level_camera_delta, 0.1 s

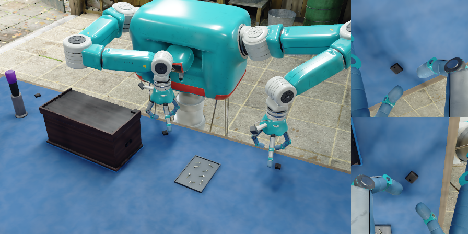R -42 763 1120, 0 100 0, 96 0 27, 30, tips 0 -22 111, 96 0 109, 0 22 111, -96 0 108. L 306 764 947, -1 100 0, -98 -1 20, 31, tips 0 22 111, 95 0 110, 0 -22 111, -96 0 109. Base. Camera 837, 0 56 83, 100 0 0

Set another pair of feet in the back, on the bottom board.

R506526502500493500500t500500500i501500499m500500500r500500500 L528520494500510499501t500500500i502500498m500500500r499500500 B500500500
